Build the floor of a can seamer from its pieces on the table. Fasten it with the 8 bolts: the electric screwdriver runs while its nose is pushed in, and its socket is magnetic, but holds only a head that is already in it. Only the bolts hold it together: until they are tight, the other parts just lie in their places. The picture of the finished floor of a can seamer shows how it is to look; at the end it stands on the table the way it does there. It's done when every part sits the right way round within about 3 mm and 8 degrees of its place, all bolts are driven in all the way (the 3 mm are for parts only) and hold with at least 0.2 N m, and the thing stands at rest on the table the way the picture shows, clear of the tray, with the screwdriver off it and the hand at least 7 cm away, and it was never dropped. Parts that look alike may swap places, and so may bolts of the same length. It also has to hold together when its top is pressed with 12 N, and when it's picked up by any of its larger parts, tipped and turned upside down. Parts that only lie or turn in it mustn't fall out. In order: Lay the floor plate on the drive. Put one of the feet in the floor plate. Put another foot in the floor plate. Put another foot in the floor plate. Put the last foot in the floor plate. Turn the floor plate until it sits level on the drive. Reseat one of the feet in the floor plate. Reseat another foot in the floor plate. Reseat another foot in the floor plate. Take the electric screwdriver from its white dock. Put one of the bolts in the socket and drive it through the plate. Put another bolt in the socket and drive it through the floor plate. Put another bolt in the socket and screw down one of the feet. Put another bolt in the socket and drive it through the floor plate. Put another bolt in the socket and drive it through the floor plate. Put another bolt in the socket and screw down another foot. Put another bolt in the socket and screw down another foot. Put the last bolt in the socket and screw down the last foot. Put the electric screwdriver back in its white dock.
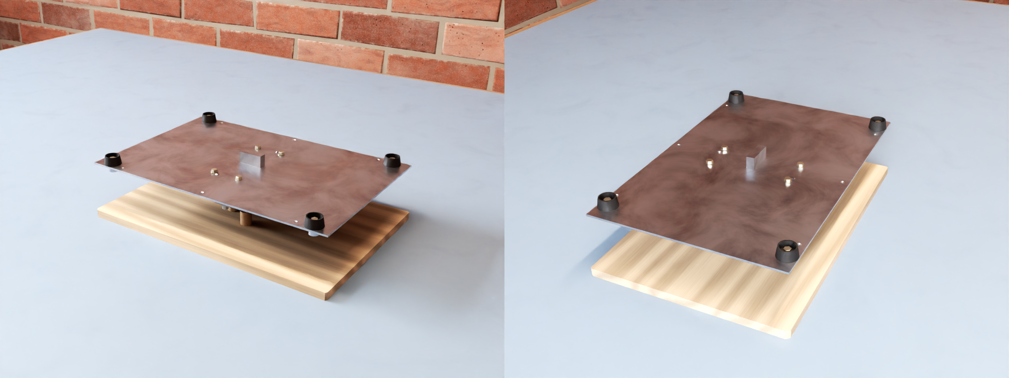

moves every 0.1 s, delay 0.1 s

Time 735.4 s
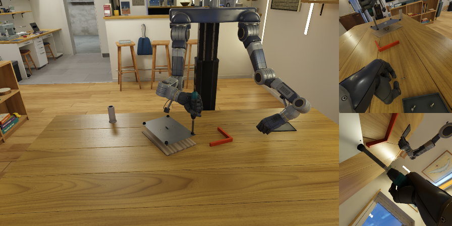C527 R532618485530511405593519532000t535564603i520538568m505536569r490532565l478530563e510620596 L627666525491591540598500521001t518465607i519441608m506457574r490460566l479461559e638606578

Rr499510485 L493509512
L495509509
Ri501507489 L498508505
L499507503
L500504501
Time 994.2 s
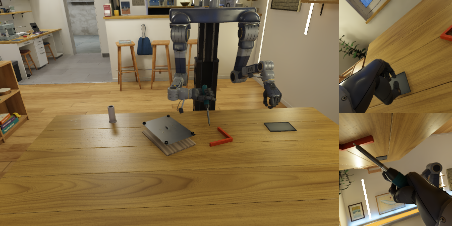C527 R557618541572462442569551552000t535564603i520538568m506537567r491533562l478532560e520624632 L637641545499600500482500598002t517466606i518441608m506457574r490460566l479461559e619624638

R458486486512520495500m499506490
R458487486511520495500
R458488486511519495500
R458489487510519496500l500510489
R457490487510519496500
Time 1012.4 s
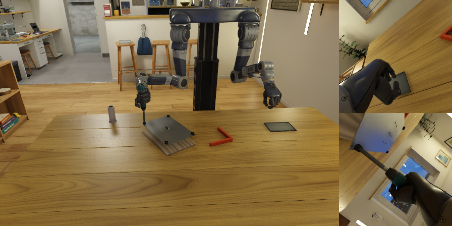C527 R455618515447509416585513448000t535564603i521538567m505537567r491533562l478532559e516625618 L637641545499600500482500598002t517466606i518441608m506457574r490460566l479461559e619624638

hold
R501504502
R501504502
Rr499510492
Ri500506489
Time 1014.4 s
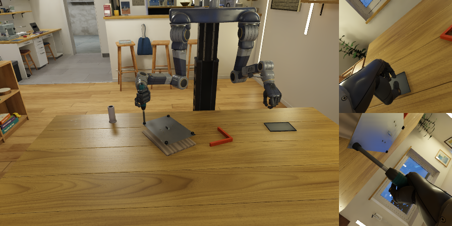C527 R455617515447509416585513448000t535564603i520538567m505537567r490533562l478532559e516625617 L637641545499600500482500598002t517466606i518441608m506457574r490460566l479461559e619624638

Rr500510492
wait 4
Rm499506491
Rr499510493
hold
hold
Rr498510492
hold
Rl501509491
Rm500506491
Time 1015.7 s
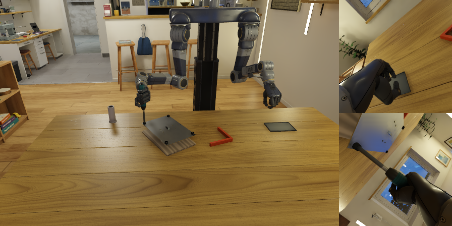C527 R455617515447509416585513448000t535564603i520538567m505537567r490533562l478532559e516625617 L637641545499600500482500598002t517466606i518441608m506457574r490460566l479461559e619624638

hold
hold
Rm501506490l500508490
hold
Rr499510492
hold
hold
hold
hold
hold
Rl500508490
hold
Rm500506491
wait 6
Rm499506490
hold
Rl500508489
hold
hold
Rm500506491
hold
hold
hold
hold
Rm501506491
Rr500510492
hold
hold
Rr499510492
hold
Rm500506491
hold
hold
hold
Rr498510492
hold
Ri501506491m499506491
hold
hold
hold
hold
Rm500506491r499510492
hold
hold
hold
hold
hold
Rm501506491
hold
hold
Rl501508490
Ri501506490
hold
Rm500506491
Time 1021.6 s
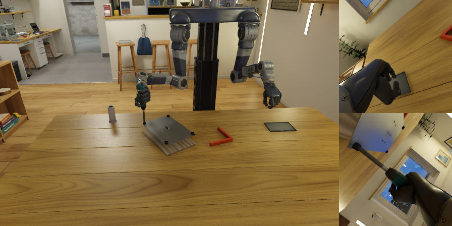C527 R455617515447509416585513448000t535564603i520538567m506537567r491533562l478532559e516625617 L637641545499600500482500598002t517466606i518441608m506457574r490460566l479461559e619624638

R500497501
R500491501
R499480502r499510492l500508490
R495468505500501500500
R488468510500503500500
R476477518500505499500
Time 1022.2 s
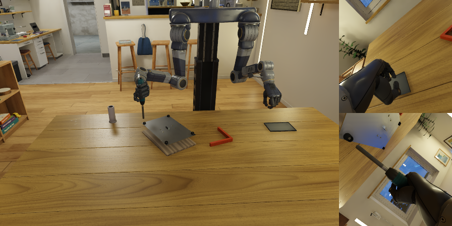C527 R452606516445509417584513447000t535564603i520538567m506537567r491533562l478532559e513625614 L637641545499600500482500598002t517466606i518441608m506457574r490460566l479461559e619624638

R467487524500506499500i500506490m499506491
R462491527500507500500
R462494528501507500500
R463495528501508499500
R463496527500508499500
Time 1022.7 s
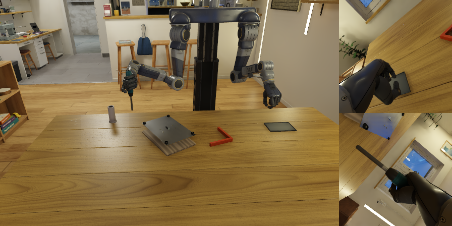C527 R432602531435509424576512436000t535564603i520539567m505537567r491533562l478532559e508624610 L637641545499600500482500598002t517466606i518441608m506457574r490460566l479461559e619624638

R463496527500507500500
R462496528501507500500m500506491
R462496527501508499500i501506490
R463496527500508499500
R464496528500508500500
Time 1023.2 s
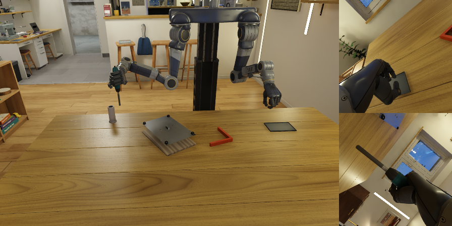C527 R411600545426509434567512427000t535564603i520538567m505537567r491533562l478532559e498621605 L637641545499600500482500598002t517466606i518441608m506457574r490460566l479461559e619624638

R466498526501507500500
R472503521501506499500
R481508515500504499500
R491512508500502500500
R498515503
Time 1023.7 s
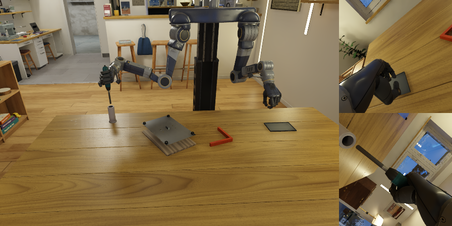C527 R397604555420509441560512421000t535564603i520539567m505537567r491533562l478532559e492619604 L637641545500600500482500598002t517466606i518441608m506457574r490460566l479461559e619624638

R502517501m501506491
R502519501e507502500
R501522502
R501525501
R501527501m500506491
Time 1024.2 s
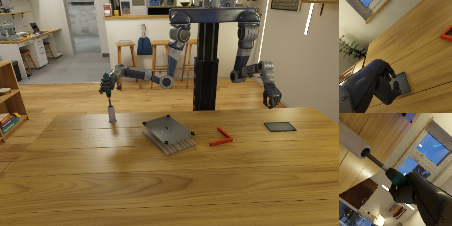C527 R397616555420509441560512421000t535564603i520539567m506537567r491533562l478532559e495620605 L637641545500600500482500598002t517466606i518441608m506457574r490460566l479461559e619624638

R502525500
R502520501
R502513501
R501508501
R501505501
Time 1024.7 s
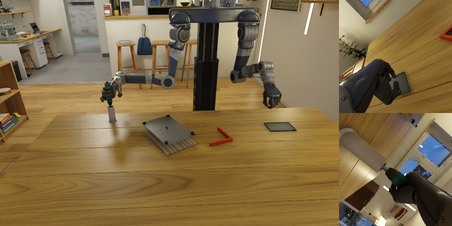C527 R397626555420509441560512421000t535564603i520539567m506537567r491533562l478532559e497621607 L637641545500600500482500598002t517466606i518441608m506457574r490460566l479461559e619624638

hold
Rm499506491
hold
hold
hold
hold
hold
hold
Rm500506491
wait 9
Rm501506491
hold
hold
hold
hold
Rm500506491l499508490
Rr498510492
hold
hold
Rl500508490
Rm499506491
hold
Rr499510492
R501499501
R501501501
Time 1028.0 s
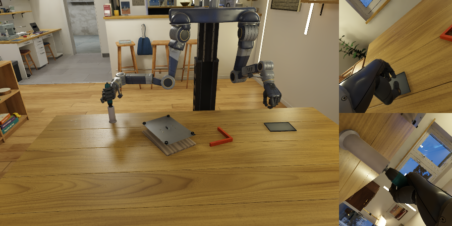C527 R397627555420509441560512421000t535564603i520539567m505537567r490533562l478532559e497621607 L637641545500600500482500598002t517466606i518441608m506457574r490460566l479461559e619624638

R501503502
R501503502l501508490
R501503501
R501503501m500506491
R501503501
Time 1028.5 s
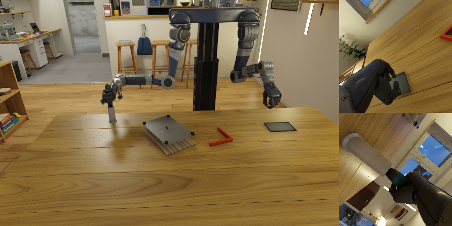C527 R397630555420509441560512421000t535564603i520539567m505537567r491533562l478532559e497621607 L637641545500600500482500598002t517466606i518441608m506457574r490460566l479461559e619624638

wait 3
R501498501
hold
Rm501506491
Rl500508490
hold
R501500501
R501501501
R501501501
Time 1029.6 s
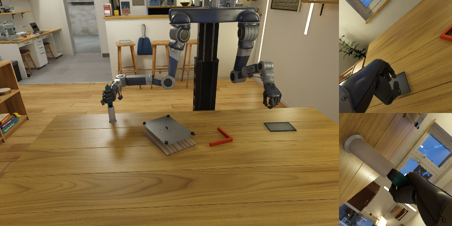C527 R397631555420509441560512421000t535564603i520539567m506537567r491533562l478532559e497621607 L637641545500600500482500598002t517466606i518441608m506457574r490460566l479461559e619624638

R501500501m500506491
hold
hold
Rm499506491
Ri500501498m500501498r500501499l500504497
Rt499499502i500500502m500502499
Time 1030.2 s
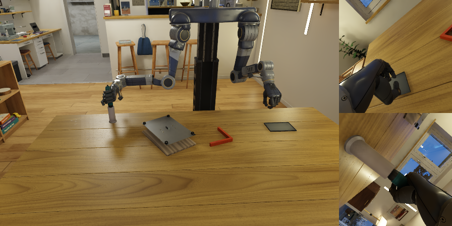C527 R397631555420510441560512421000t535564603i520538568m505537568r491533562l478532560e497621607 L637641545500600500482500598002t517466606i518441608m506457574r490460566l479461559e619624638

R500499501500501500500t499486512i500497522m500501511r500501504l500503497
R500499501t494462523i501517549m499516539r499505529l501501510
Rt486438520i503554555m499549554r497530553l498514537
Rt483443509i502568535m499559543r497561553l494548546
Rt487460499i500551507r498568529l493567530
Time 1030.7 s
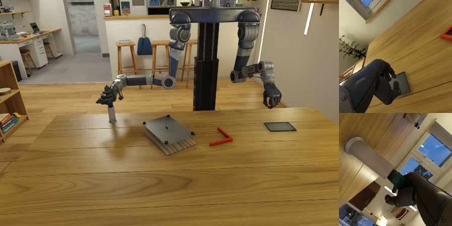C527 R397631555419510442559512420057t523508627i522583628m504577623r488559616l476545598e497621607 L637641545499600500482500598002t517466606i518441608m506457574r490460566l479461559e619624638

Rt492480496i499522497m500521503l495557505
Ri499507498m500514500l500525495
Rr500507498l501509496
Rm500507499l501505498
R503499504
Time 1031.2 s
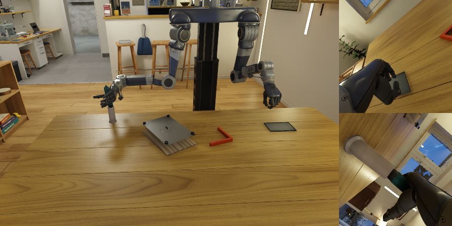C527 R397631555419510442559512420096t516488623i521605625m504605625r488606622l472603603e497621607 L637641545499600500482500598002t517466606i518441608m506457574r490460566l479461559e619624638

R508498509
R514497515l500502499
R519496520
R523495524
R527494528
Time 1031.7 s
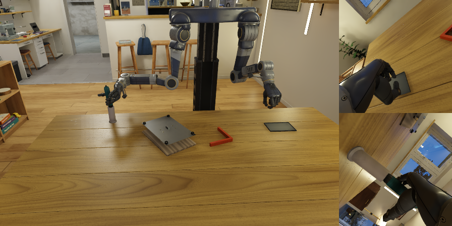C527 R405630563419510442559512420096t516488623i521605625m504606625r488607621l472604602e505623611 L637641545500600500482500598002t517466606i518441608m506457574r490460566l479461559e619624638

R529495530
R530495530
R526495526
R519496519
R511498511
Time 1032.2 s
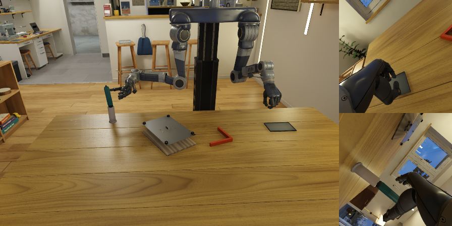C527 R420627577419510442559512420096t516488623i521605625m504606625r488607621l472605602e518625619 L637641545499600500482500598002t517466606i518441608m506457574r490460566l479461559e619624638

R504499505
hold
hold
hold
hold
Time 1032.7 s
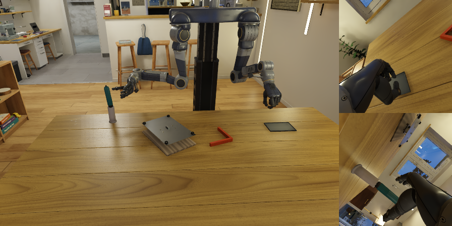C527 R420627578419510442559512420096t516488623i521605625m504606625r488607621l472605602e519625619 L637641545499600500482500598002t517466606i518441608m506457574r490460566l479461559e619624638

hold
hold
hold
hold
hold
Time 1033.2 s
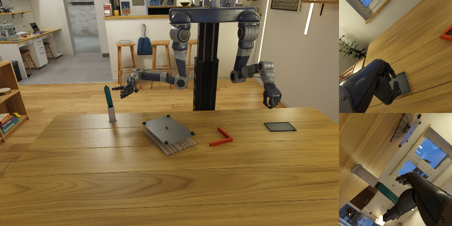C527 R420627578419510442559512420096t516488623i521605625m504606625r488607621l472605602e519625619 L637641545499600500482500598002t517466606i518441608m506457574r490460566l479461559e619624638

done
